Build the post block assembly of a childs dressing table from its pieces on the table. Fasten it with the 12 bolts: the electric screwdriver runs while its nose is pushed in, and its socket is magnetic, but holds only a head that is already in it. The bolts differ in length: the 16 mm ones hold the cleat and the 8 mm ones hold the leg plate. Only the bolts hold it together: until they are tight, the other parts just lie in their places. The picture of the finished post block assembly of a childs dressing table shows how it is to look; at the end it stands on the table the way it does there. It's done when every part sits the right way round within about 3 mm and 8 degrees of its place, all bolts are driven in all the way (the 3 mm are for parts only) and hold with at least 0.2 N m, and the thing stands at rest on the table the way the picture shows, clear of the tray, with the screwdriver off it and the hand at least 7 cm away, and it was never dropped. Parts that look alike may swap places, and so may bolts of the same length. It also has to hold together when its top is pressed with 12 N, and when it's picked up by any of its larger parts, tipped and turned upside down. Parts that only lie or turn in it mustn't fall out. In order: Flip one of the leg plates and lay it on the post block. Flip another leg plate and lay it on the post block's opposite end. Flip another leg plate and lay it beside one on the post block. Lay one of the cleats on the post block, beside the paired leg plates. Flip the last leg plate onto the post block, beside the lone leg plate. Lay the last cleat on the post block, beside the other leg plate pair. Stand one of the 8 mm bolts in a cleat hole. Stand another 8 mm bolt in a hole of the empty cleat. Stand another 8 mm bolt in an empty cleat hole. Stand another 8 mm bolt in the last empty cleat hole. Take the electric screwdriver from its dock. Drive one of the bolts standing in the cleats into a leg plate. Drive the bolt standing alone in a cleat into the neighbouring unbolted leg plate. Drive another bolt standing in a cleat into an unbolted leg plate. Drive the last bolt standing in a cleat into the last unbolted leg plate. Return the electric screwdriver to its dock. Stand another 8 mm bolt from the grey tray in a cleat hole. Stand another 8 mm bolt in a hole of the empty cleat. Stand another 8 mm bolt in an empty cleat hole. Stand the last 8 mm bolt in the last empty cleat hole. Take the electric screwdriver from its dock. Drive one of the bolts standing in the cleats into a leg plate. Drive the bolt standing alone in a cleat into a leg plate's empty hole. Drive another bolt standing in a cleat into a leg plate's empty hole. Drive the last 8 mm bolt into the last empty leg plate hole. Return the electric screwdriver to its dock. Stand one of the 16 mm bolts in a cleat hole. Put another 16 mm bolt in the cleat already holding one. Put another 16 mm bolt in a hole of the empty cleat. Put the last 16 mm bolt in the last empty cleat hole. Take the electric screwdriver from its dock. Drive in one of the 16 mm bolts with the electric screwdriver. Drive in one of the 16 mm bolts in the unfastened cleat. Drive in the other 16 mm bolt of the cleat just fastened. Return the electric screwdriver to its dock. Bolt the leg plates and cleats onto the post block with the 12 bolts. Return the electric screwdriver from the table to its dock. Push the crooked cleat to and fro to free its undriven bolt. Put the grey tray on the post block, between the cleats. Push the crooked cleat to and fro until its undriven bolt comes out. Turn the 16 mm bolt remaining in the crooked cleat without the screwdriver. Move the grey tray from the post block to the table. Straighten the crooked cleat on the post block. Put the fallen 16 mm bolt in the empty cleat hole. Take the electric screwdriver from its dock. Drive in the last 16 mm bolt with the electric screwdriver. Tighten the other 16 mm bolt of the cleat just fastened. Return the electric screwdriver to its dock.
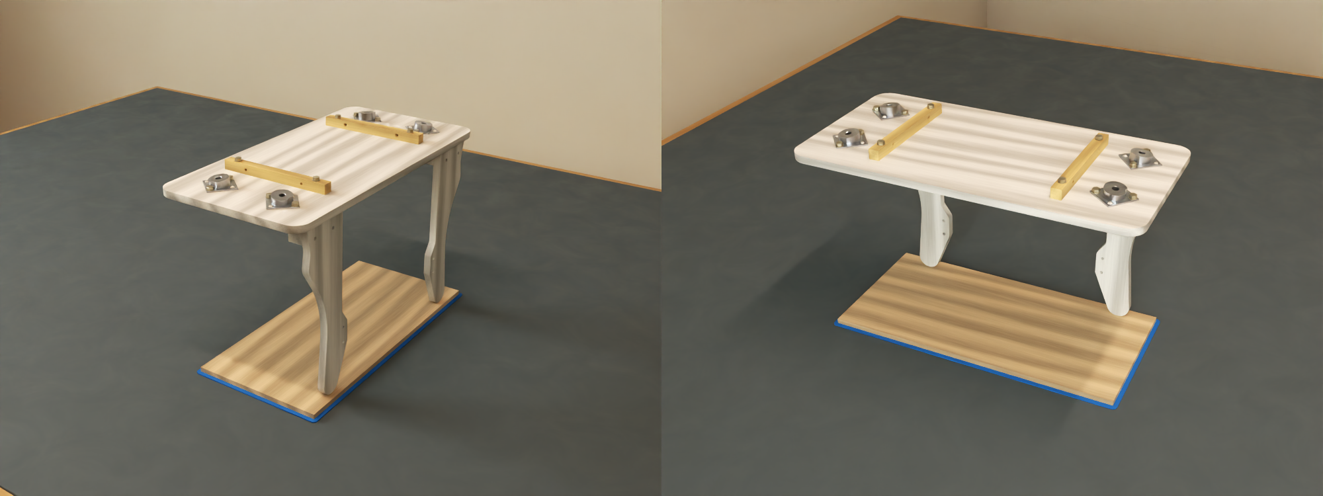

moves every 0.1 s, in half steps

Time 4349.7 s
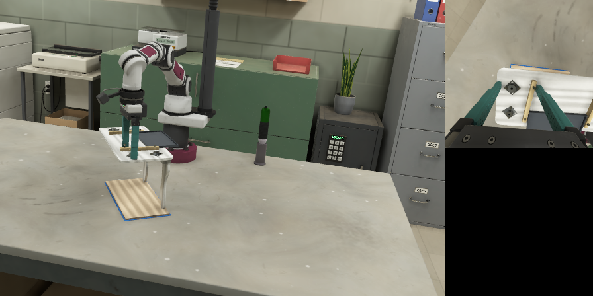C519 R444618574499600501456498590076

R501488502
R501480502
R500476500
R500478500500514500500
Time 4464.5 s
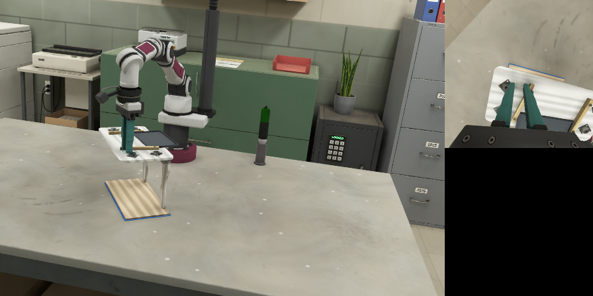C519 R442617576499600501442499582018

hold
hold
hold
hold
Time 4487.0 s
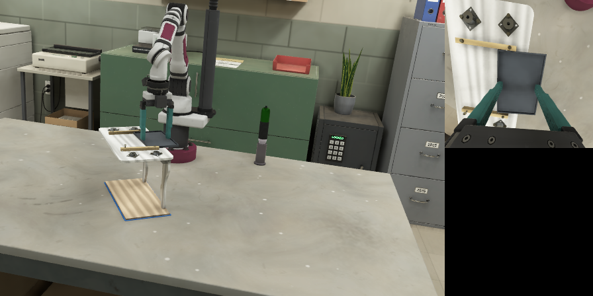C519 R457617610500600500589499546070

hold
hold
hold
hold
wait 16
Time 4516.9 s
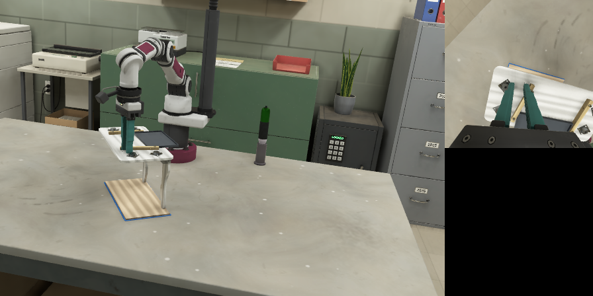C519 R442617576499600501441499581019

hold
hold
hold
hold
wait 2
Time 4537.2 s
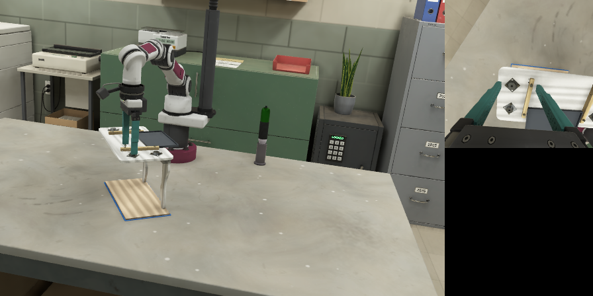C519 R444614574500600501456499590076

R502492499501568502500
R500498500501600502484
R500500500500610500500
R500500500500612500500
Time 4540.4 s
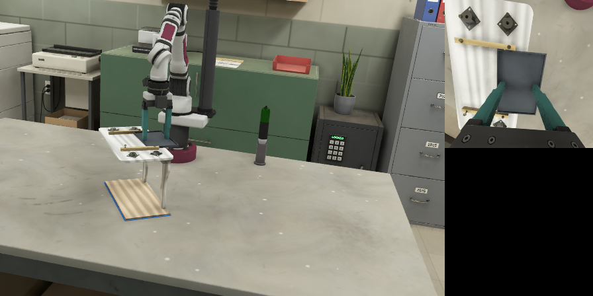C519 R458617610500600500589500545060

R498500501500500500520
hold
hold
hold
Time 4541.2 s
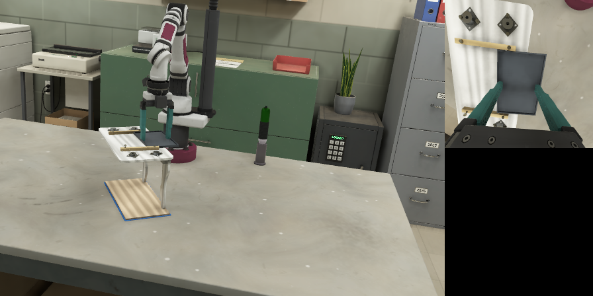C519 R457617610500600500589500545070

hold
hold
hold
hold
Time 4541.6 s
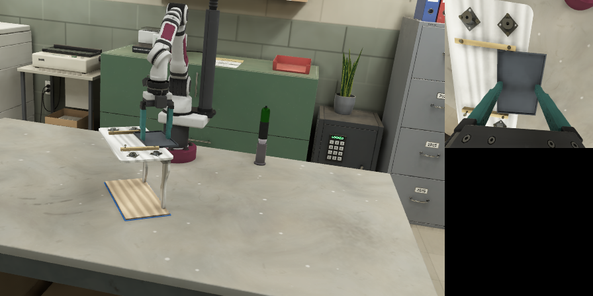C519 R457617610500600500589500545070

hold
hold
hold
hold
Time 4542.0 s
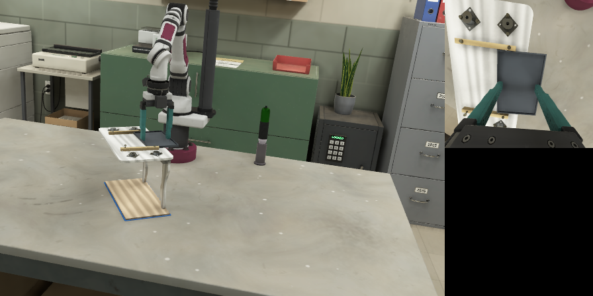C519 R457617610500600500589500545070

hold
hold
hold
hold
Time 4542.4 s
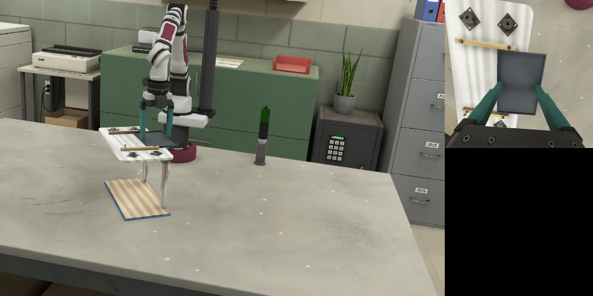C519 R457617610500600500589500545070

hold
hold
hold
hold
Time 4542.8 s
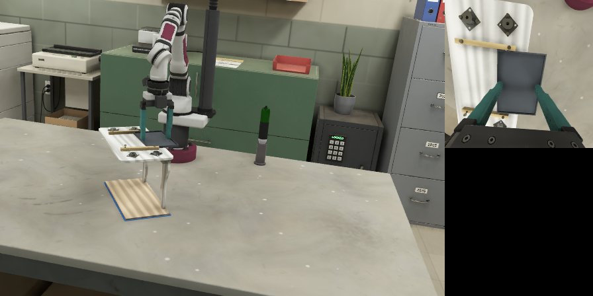C519 R457617610500600500589500545070

hold
hold
hold
hold
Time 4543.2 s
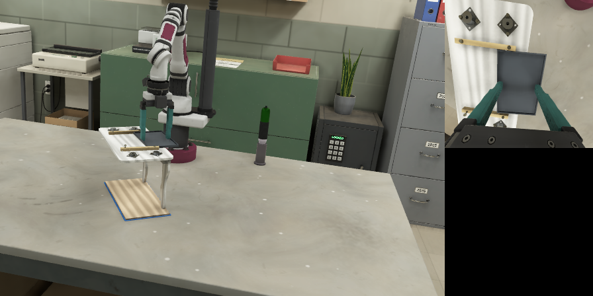C519 R457617610500600500589500545070

hold
hold
hold
hold
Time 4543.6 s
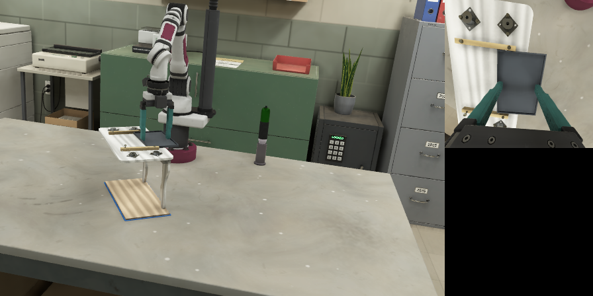C519 R457617610500600500589500545070

hold
hold
hold
hold
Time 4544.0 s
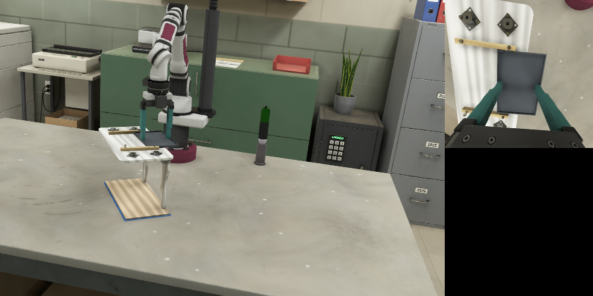C519 R457617610500600500589500545070

hold
hold
hold
hold
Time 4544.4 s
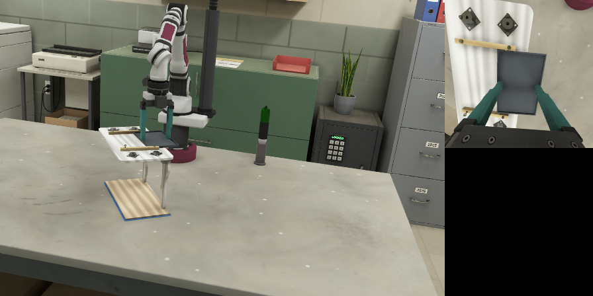C519 R457617610500600500589500545070

hold
hold
hold
hold
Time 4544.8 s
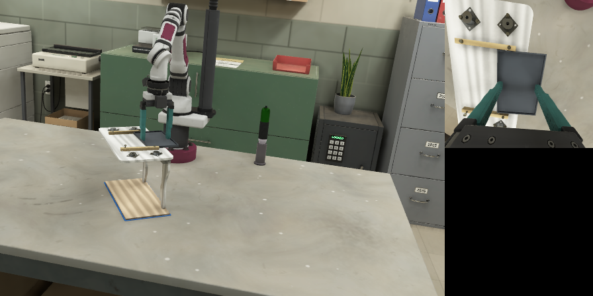C519 R457617610500600500589500545070

hold
hold
hold
hold
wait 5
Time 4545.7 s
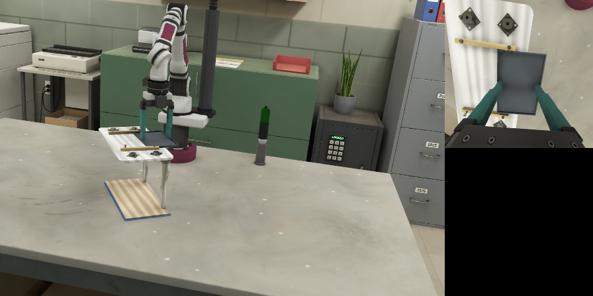C519 R457617610500600500589500545070

hold
hold
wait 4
R499500498500496500500
R498500497500492500500
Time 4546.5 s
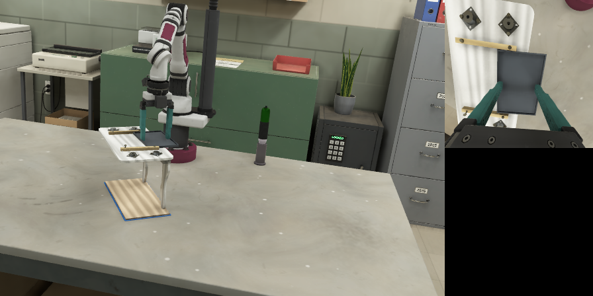C519 R457617610500600500588500547070

R496500498500490500500
R494500499500490500500
R494500499500490500500
R494500499500490500500
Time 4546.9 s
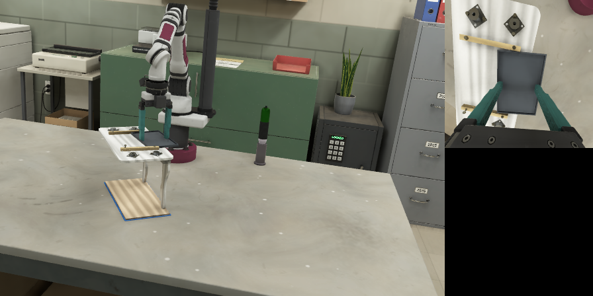C519 R456617610500600500586500551070

hold
hold
hold
hold
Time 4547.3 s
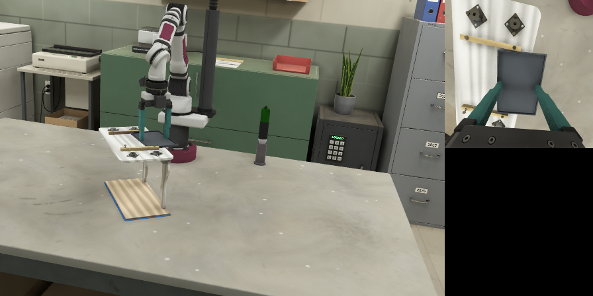C519 R456617610500600500586500551070

hold
hold
hold
hold
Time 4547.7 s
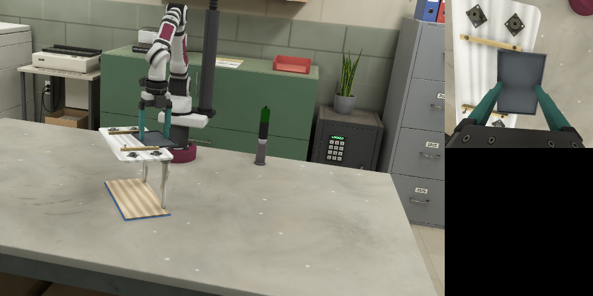C519 R456617610500600500586500551070

hold
R496500501500492500500
hold
hold
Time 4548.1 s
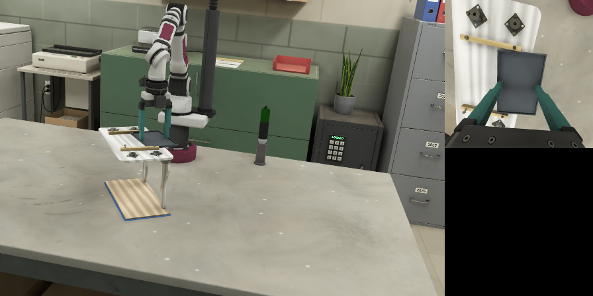C519 R456617610500600500586500551070

R497500500500492500490
hold
hold
hold
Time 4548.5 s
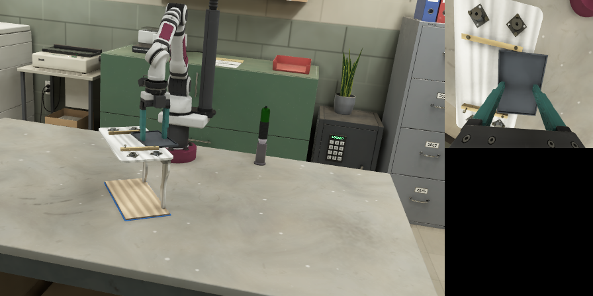C519 R456617610500600500585500553060

hold
hold
R500496500
R500488500
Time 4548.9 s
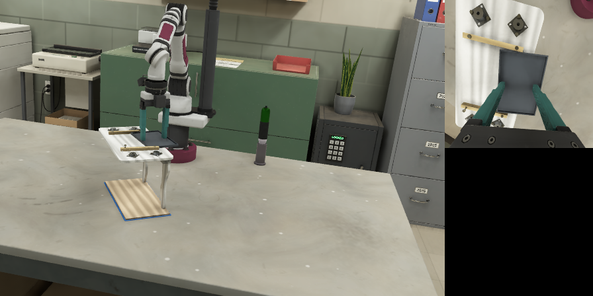C519 R456617610500600500584500554060

R498480501
R497478500
R499482498500482500500
R500490500500442500500
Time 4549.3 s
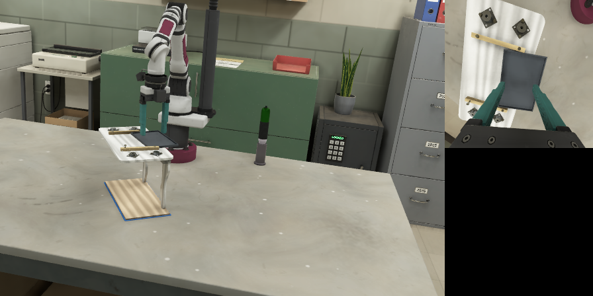C519 R456613610500600500581500558060

R501496502500406500460
R500500500500390500460
R500500500500388500460
R500500500500388500460
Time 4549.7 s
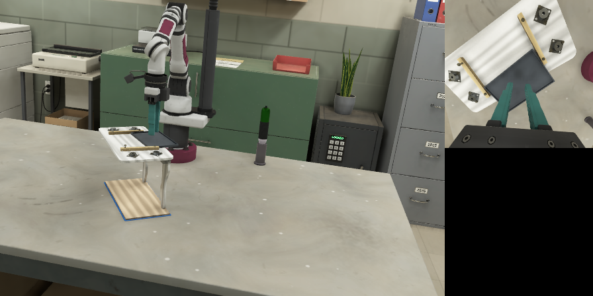C519 R456613610500600501521499598026

R494500489498400501500
R482502459498430501500
R470502433500458500500
R465500419500472500500
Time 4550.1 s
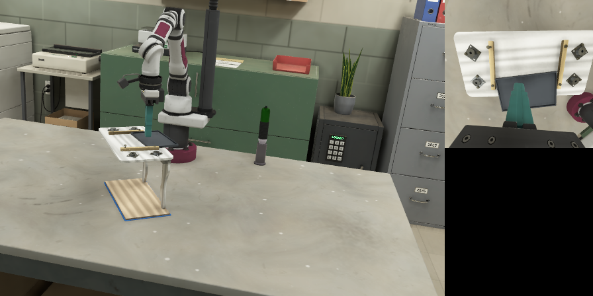C519 R452613600500600502465498594000

R465498416498474501500
R466500418498472501500
R468500419497472500500
R468500419497472500500
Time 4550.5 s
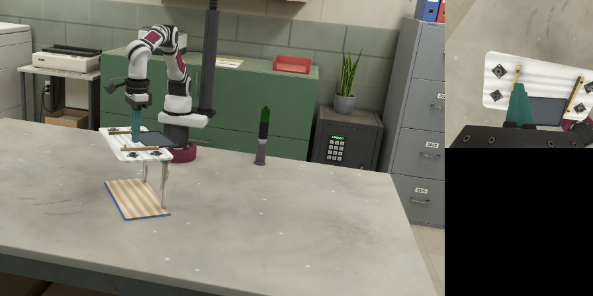C519 R445612583500600502447498585000

R473500430496478501500
R486500461497488502500
R494504485
R498512497
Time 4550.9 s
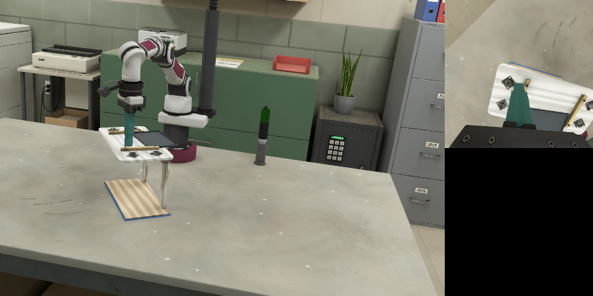C519 R442613576499600501440498580000

R499518498
R499516498
R499514498
R497510500
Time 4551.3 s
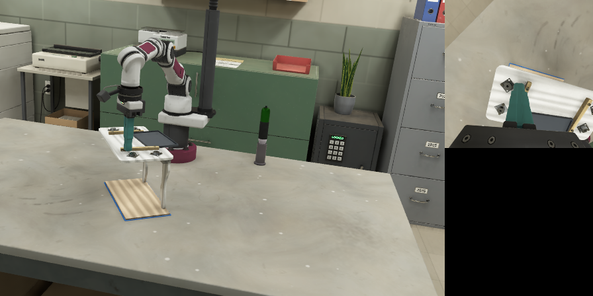C519 R442616576499600501441498580000

R499508498
hold
hold
hold
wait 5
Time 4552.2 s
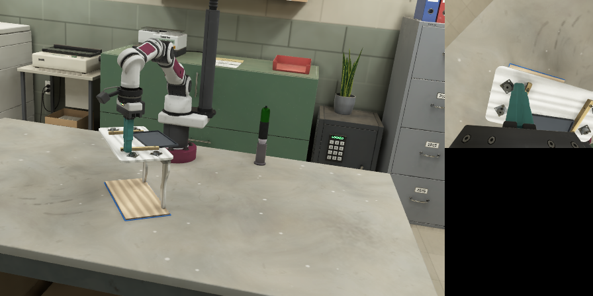C519 R442617576498600501441499580000

R501500502500500500528
hold
R498500501
R498500501
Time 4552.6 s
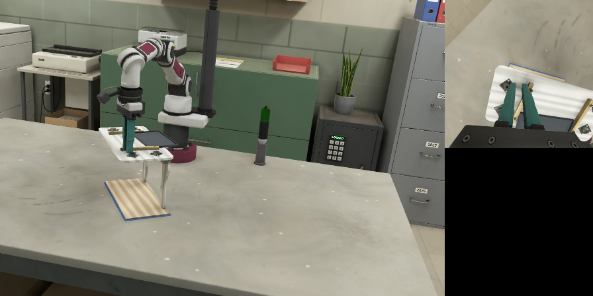C519 R442617576499600501441499581014

hold
R499500498500498500500
hold
hold
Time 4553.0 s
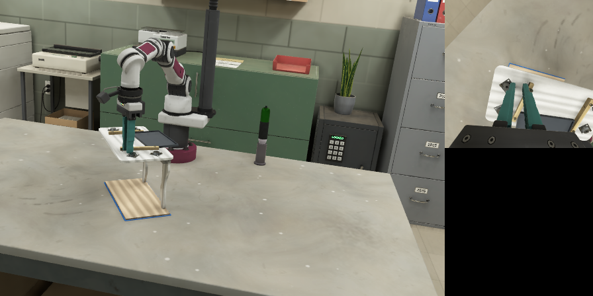C519 R442617576499600501442499581015

hold
hold
hold
hold
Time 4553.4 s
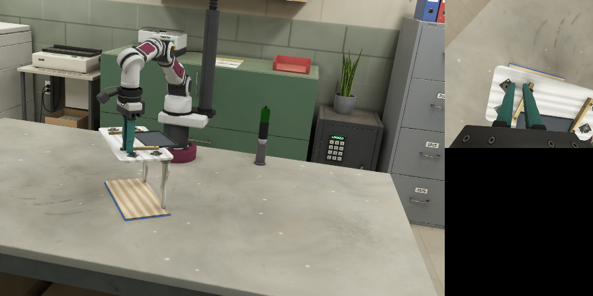C519 R442617576499600501442499581016

hold
hold
hold
hold
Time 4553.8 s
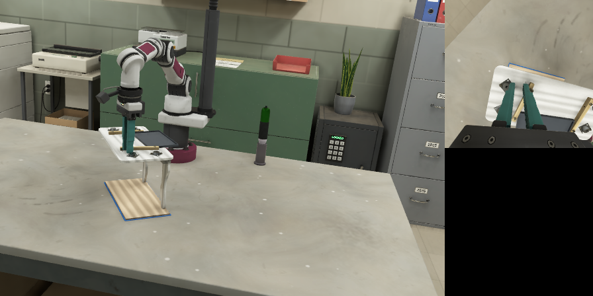C519 R442617576499600501442498582017

hold
hold
hold
hold
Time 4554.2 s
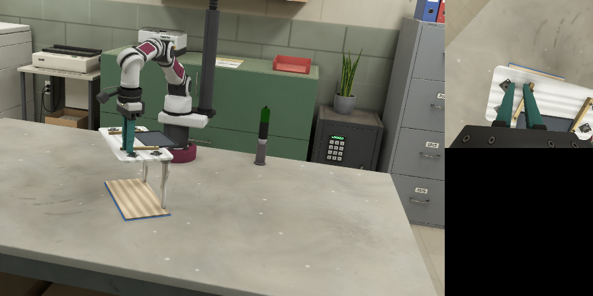C519 R442617576499600501442498582017

hold
hold
hold
hold
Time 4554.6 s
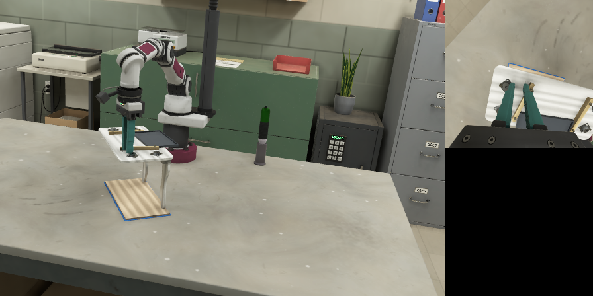C519 R442617576499600501442498582018

hold
hold
hold
hold
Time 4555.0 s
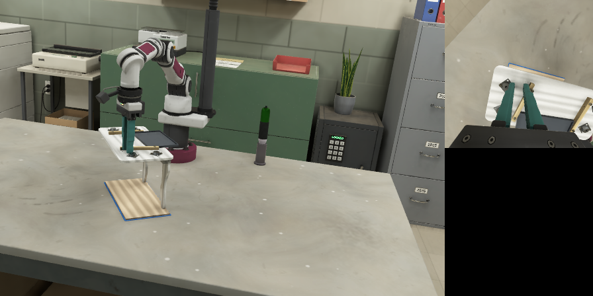C519 R442617576499600501442498582018

hold
hold
hold
hold
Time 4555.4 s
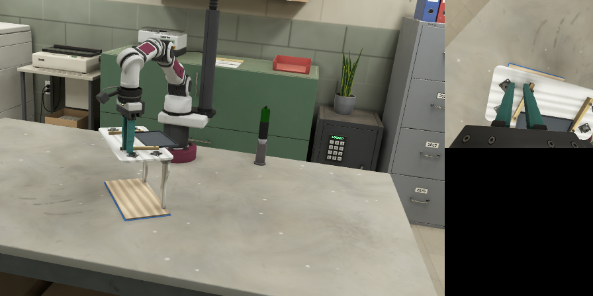C519 R442617576499600501442498582018

hold
hold
hold
hold
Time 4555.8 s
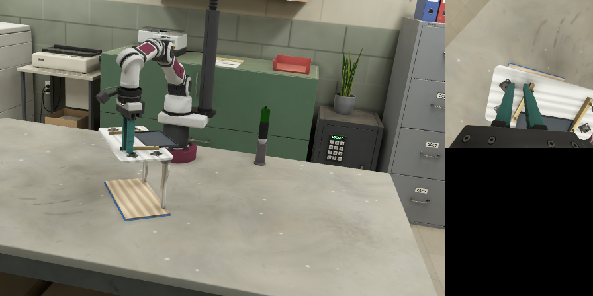C519 R442617576499600501442498582018

hold
hold
hold
hold
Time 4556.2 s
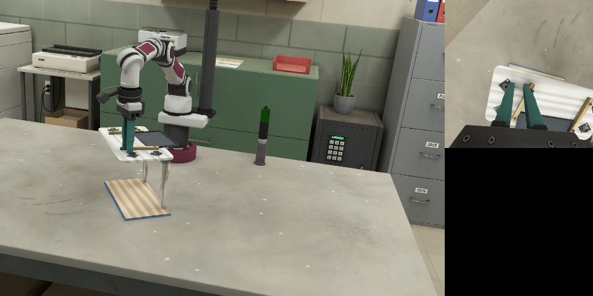C519 R442617576499600501442498582018

hold
hold
hold
hold
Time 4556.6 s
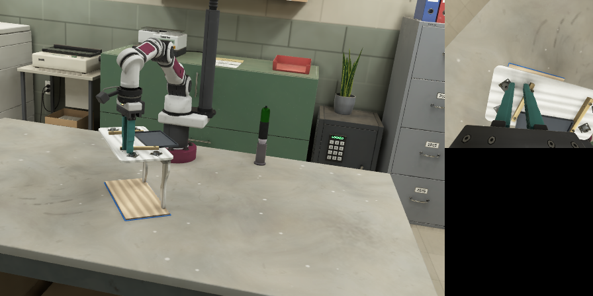C519 R442617576499600501442498582018

hold
hold
hold
hold
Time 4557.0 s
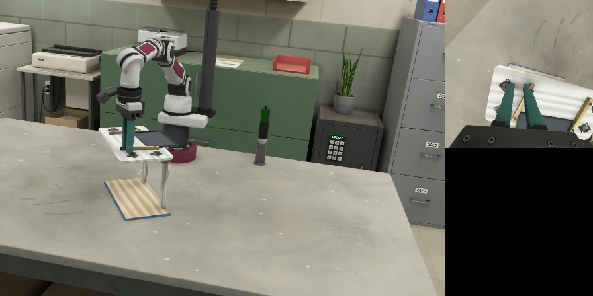C519 R442617576499600501442498582018

hold
hold
R500500497
R499500498
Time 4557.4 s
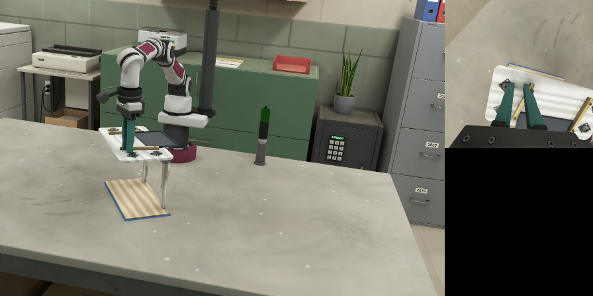C519 R442617576499600501442498582018

hold
R497502500
hold
hold
